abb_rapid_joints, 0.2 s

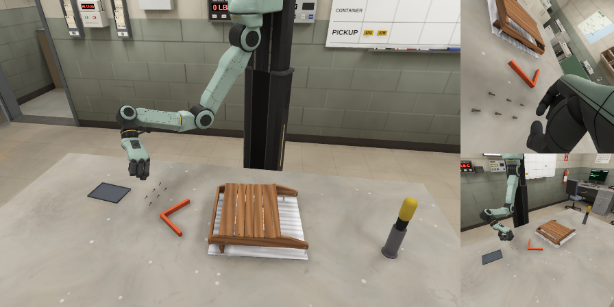R joints 20 31 80 44 -97 -92, 693 -61 85, 30 3 -95, 19 98 9, 4, tips 22 40 129, 24 73 131, 8 53 89, -13 48 79. Torso joints 590. Base. Camera 1147 823 768, -64 -56 -53, -65 76 -1
MoveAbsJ [19.5,30.5,80.3,44.2,-97.3,-92.1], vmax, fine, tool0;
g_MoveTo 3.8;
Set_thumb [22.0,39.9,128.6];
Set_index [23.9,73.1,130.8];
Set_middle [8.3,52.5,89.3];
Set_ring [-13.3,48.5,79.4];
Set_torso [589.6];
Set_base [0.0,0.0,0.0];

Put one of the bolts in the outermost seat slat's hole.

MoveAbsJ [19.5,31.0,80.4,44.3,-97.9,-91.6], vmax, fine, tool0;
g_MoveTo 4.1;
Set_thumb [22.6,39.5,128.6];
Set_index [23.9,73.0,130.8];
Set_middle [8.3,52.6,89.5];
Set_ring [-13.3,48.4,79.0];
Set_torso [561.9];
